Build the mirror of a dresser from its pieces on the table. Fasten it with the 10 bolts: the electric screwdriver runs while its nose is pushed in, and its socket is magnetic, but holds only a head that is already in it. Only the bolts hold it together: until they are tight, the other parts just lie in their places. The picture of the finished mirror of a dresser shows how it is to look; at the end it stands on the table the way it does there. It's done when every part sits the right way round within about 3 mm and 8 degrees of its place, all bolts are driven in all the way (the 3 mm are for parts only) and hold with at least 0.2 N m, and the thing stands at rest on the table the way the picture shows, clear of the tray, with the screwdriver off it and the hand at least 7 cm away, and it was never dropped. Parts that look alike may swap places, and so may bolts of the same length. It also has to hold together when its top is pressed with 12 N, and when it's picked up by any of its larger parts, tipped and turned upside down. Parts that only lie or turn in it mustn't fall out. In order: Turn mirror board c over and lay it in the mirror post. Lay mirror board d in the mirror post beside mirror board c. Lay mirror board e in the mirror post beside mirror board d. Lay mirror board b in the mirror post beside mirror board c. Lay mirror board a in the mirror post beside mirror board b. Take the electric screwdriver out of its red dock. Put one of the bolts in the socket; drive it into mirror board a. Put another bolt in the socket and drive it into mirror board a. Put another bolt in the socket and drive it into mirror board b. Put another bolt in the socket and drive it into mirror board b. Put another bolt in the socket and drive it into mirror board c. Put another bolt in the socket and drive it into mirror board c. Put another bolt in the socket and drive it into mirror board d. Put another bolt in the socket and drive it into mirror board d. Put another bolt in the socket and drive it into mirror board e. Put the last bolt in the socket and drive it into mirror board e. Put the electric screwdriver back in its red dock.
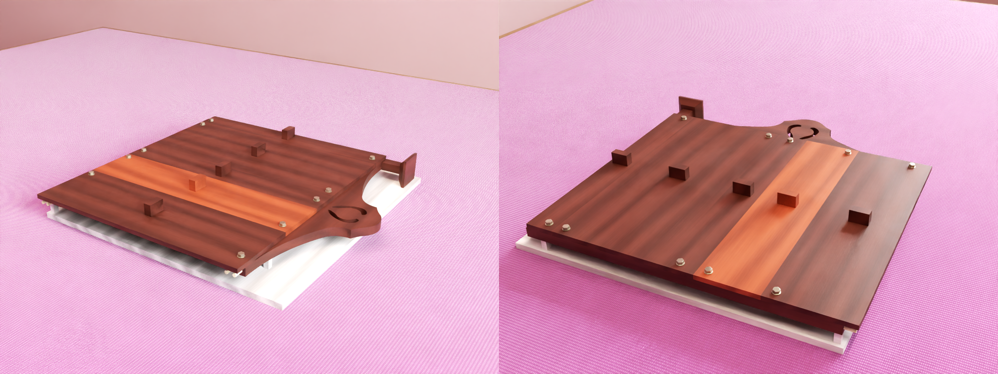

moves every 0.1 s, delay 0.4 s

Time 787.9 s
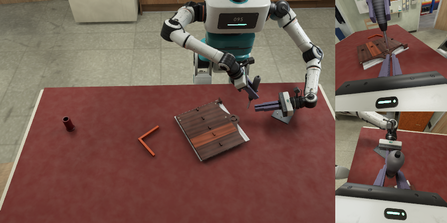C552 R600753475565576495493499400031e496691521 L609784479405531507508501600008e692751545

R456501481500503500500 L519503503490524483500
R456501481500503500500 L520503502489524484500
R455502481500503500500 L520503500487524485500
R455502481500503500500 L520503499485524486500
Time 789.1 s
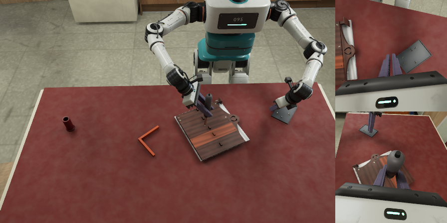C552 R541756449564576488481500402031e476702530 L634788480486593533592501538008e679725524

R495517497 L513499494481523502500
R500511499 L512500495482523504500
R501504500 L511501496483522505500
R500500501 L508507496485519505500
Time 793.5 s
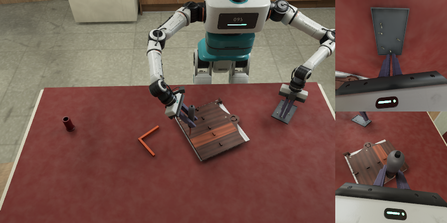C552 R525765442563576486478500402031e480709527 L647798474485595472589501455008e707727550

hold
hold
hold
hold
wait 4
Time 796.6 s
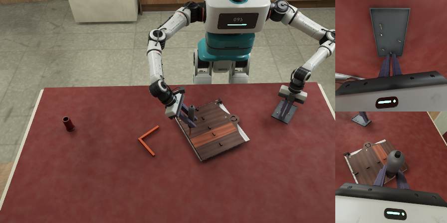C552 R525766442563576486478500402031e480709527 L647801475484595472588501453008e707728550

R500501500 L500501500500500500497
R500501500
hold
R500501500 L500501500500500500506
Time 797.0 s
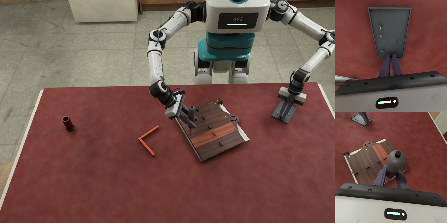C552 R525767442563576486478500402031e480709527 L647803474485595472588500453008e707729550

R500502500
R500502500
R500502500 L500501500500500500506
L500501500500500500506
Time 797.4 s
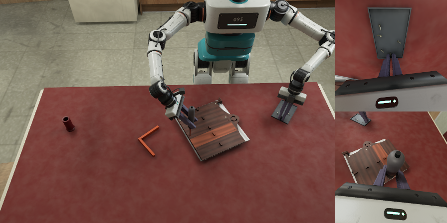C552 R525767441563576485478500402031e480710527 L647803474485595472588500453008e707729550

hold
L500501501500500500506
L500501501500500500506
hold
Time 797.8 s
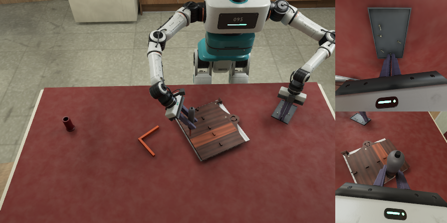C552 R525769441563576485478500402031e480710527 L647803474485595472588500453004e707729550

hold
hold
hold
hold
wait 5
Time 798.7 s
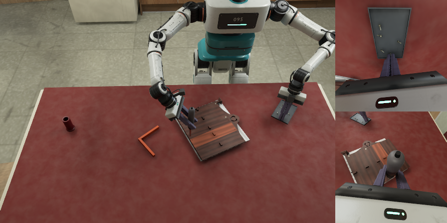C552 R525769441563576485478500402031e480710527 L647803475485595471588500453002e707729550

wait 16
R500500500 L500498500
R500503500 L500492500
R500505500 L500483500
R500507500 L499476500500499500500
R500508500 L497476500504494498500
L493483502509486496500e485491477
R500507500 L490491502513479495500
L488497503516477496500
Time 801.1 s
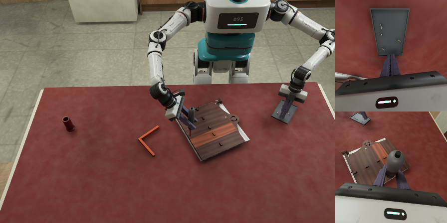C552 R525769441563576485478500402031e480711527 L647798475485595471589500454002e707728550

L486499504517476497500
L486499505516476498500
L485499505516476499500
L483499504516476501500
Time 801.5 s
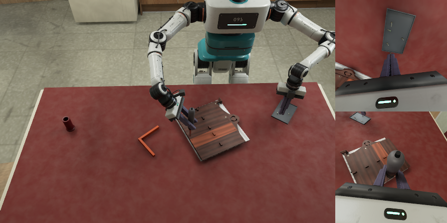C552 R525770441563576485478500402031e480711527 L644791476495599484597501476002e702724541

R500507500 L482499504515476503500
L482499504515476505500
L482499504515477506500
L481498502514477508500
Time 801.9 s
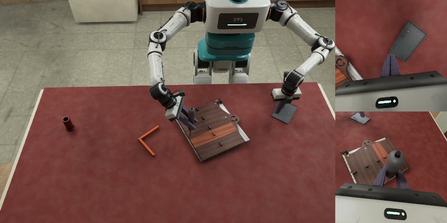C552 R525770441563576485478500402031e480711527 L638791478499600508599500513002e689725530

L480497502513476509500
L480497501512476510500
R500507500 L480497501511476511500
L480497500511476512500
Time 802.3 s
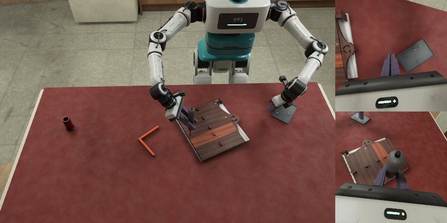C552 R525770441563576485478500402031e480711527 L630790480484595528588500548002e680726525

L479497499510476513500
L480497498508476514500
L480496497507476515500
L480495496506476516500
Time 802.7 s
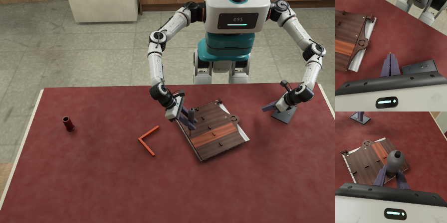C552 R525770441563576485478500402031e480711527 L621788481458584534564501577002e679731525

R500507500 L482495495504477516500
L484495495502479514500
L487496496501483511500
L491498497501489508500
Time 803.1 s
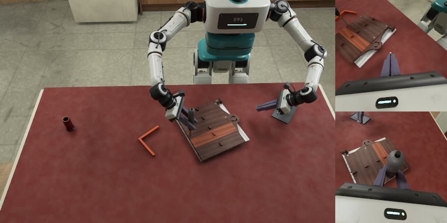C552 R525770441563576486478500402031e480712527 L612787480430568523531500595002e686738532

L495499498500494505500
L498500499
L499501500500499501500
L500501500
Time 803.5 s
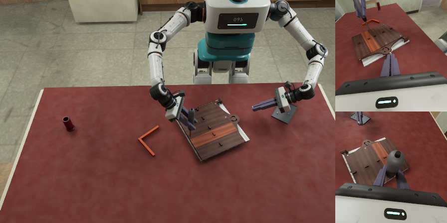C552 R525770441563576485478500402031e480712527 L605785479415553502502500600002e694745543

hold
hold
hold
hold
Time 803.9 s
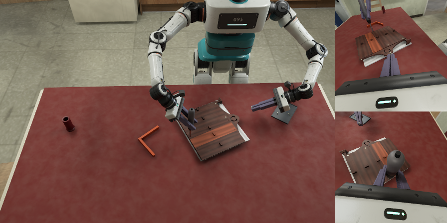C552 R525771441563576486478500402031e480712527 L604785478413550498498501600002e696747546

R500506500
hold
hold
hold
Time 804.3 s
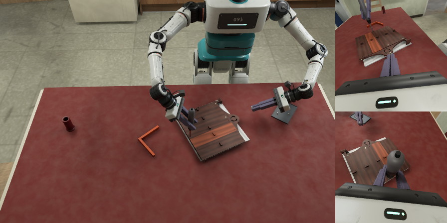C552 R525771442563576486479500402031e480712527 L604785478413550498498501600002e696747546

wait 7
R500504500
R500501500
R500500500500499500500
R500501501500497500500
R500501501500496500500
R500501501500496500500
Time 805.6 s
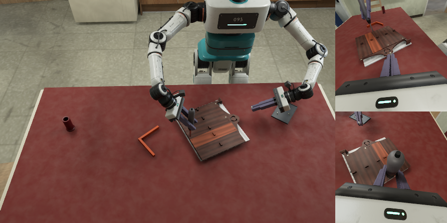C552 R525771442563576485478500402031e480712527 L604785478413550498498501600002e696747546

R500500501500497500500
R500498500
R500494500500499500500
R500490500
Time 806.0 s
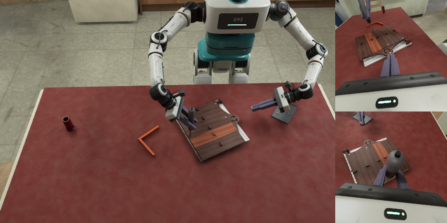C552 R525770442564576487481500402031e482712526 L604785478413550498498501600002e696747546

R500485500
R500485500
R500489500
hold
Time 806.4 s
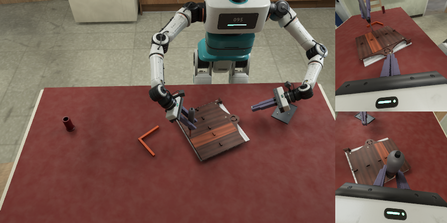C552 R525770442564576490485500401031e484712525 L604785478413550498498501600002e696747546

hold
hold
hold
hold
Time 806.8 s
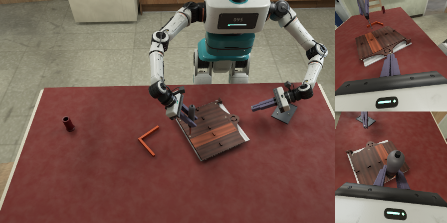C552 R525764442564576490485500401031e483709525 L604785478413550498498501600002e696747546

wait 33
R503495501
R508490503
R515483507e493486505
R523477511500499500500 Le500498499
R533477515500497500500
R541483518500494500500
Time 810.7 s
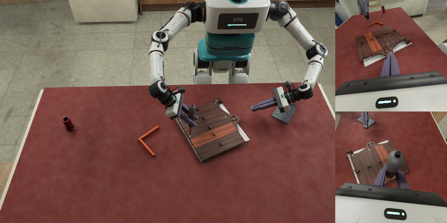C552 R526763442564576490485500401031e483709525 L604785478413550498498501600002e696747546

R545491520501492499500
R547493520500492499500
R547495522500491500500
R547495522500491500500
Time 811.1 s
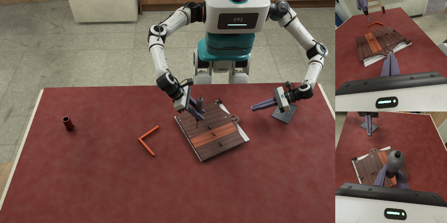C552 R536755446564576491487499401031e480702527 L604784478413550498498501600002e696746546

R547495521500492499500
R547495520500492499500
R547494521500491500500
R547494521500491500500
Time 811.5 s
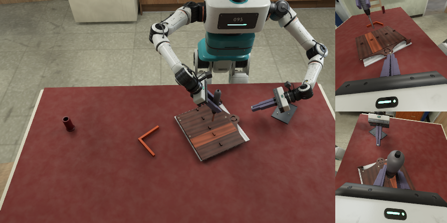C552 R556752456565576499500500400031e483699526 L604785478413550498498501600002e696747546

R546495521500492500500
R546495521500492499500
R544496519500492499500
R539497517500493500500
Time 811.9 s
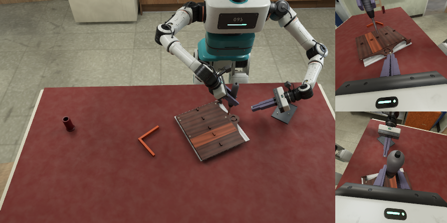C552 R577751465564576508513500401031e491697522 L604785478413550498498501600002e696747546

R530499513500496500500
R520500509
R511500505
R504500502
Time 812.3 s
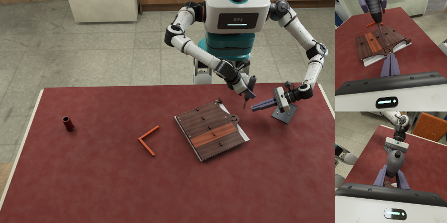C552 R595749473563576515524500403031e503696518 L604785478413550498498501600002e696747546

hold
hold
hold
hold
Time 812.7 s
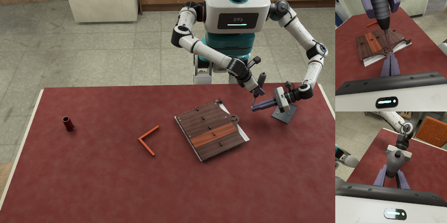C552 R608749479562576519529500404031e509696516 L604785478413550498498501600002e696747546

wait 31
R500501500
R499502500
R499503500
R499503499
R500503500 L500499500
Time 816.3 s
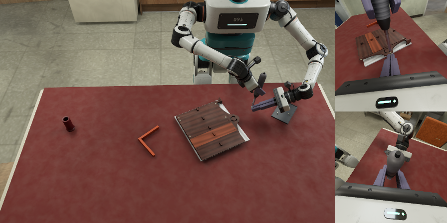C552 R608749479562576519529500404031e509696516 L604785478413550498498501600002e696747546

R500503500
R500503500
R500502500
R500501500
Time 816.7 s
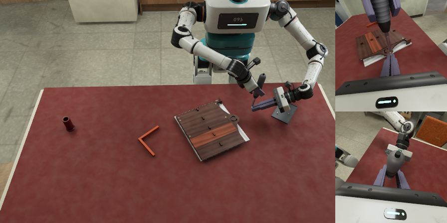C552 R607751479562576519529500404031e509697516 L604785478413550498498501600002e696747546

hold
R500500500
R500501500
hold
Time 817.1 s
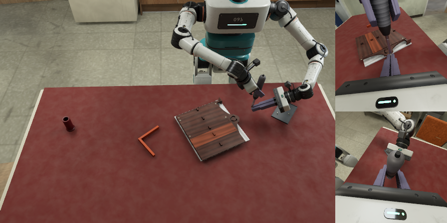C552 R608752478562576519529500404031e509697516 L604785478413550498498501600002e696747546

R500501500
hold
hold
hold
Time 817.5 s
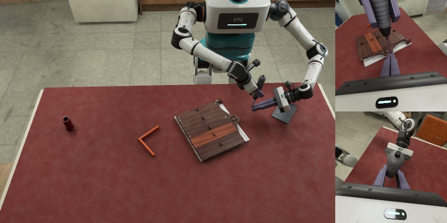C552 R608753478562576519529500404031e509698516 L604785478413550498498501600002e696746546

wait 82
L500500500500500500515
L500500500500500500507
hold
hold
L500501501500500500496
hold
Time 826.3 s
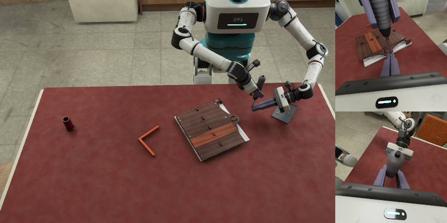C552 R608753478562576519529500404031e509698516 L604785478413550498498501600002e696746546

hold
R496498500 L504498500
R490497500 L510495500500501499496
R481498498500502500500 L514495502500506496500
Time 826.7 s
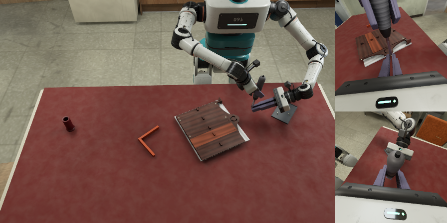C552 R608754478562576519529500404031e509698516 L604785478413550498498501600008e696747546

R473501494500505500500 L515498504500513491500
R466503488500508500500 L516501506499519487506
R461504483500510500500 L518503507497522485500
R460506482500511500500 L520505507495524484500
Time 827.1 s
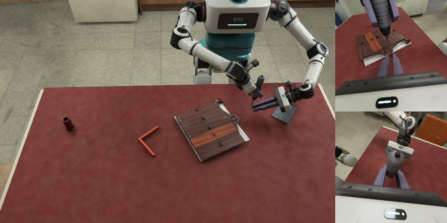C552 R606753478562576518528500404031e507698516 L606784478414550499499501600013e697746546

R461508484500511500500 L520504506494524484500
R470512488500509500500 L520503505493523485500
R482518493500505500500 L521504504492524486500
R493519497 L521504502491524487500
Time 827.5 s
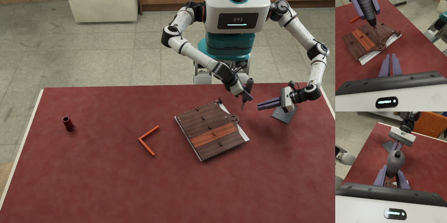C552 R591755473564576511517500401031e495698520 L614784481426564518525501597009e692740537

R497515499 L520503501489524488500
R499508500 L520502501488523489500
R500503500500501500500 L520502501487523489500
L520502500486523491500
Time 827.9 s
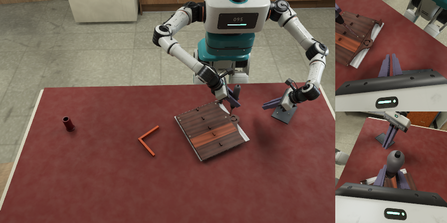C552 R578760468565576503504500400031e486701524 L623786483452581533558501581009e684732529

L519502499486523493503
L518502499486524494503
L518501498485524495503
L517503498485523497503
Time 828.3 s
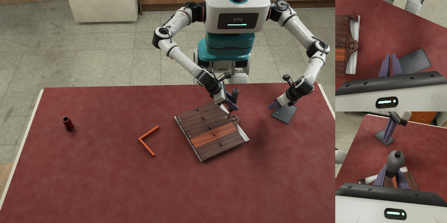C552 R578765468565576502504500400031e486703524 L632787483479593530583501555009e684727527

L515506498486521498497
L511514499489516499500
L506523499493509500500
L502523500497504500500
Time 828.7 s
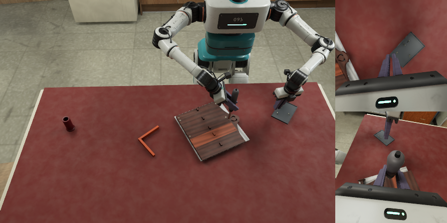C552 R578765467565576502503500400031e486703524 L640787482497599512598501521012e691725531

L501518500
L500511500
hold
L500500500500500500500
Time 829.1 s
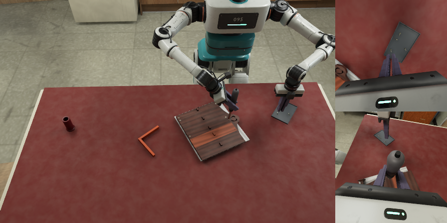C552 R578765468565576502503500400031e486703524 L645793481500600495600500497007e698727538

hold
hold
hold
hold
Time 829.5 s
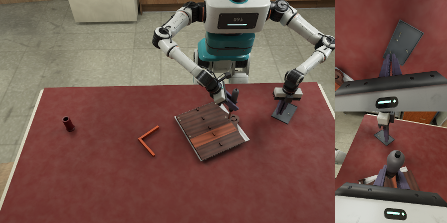C552 R578765467565576502503500400031e486703524 L645799481500600495600500495007e698729538

hold
hold
hold
hold
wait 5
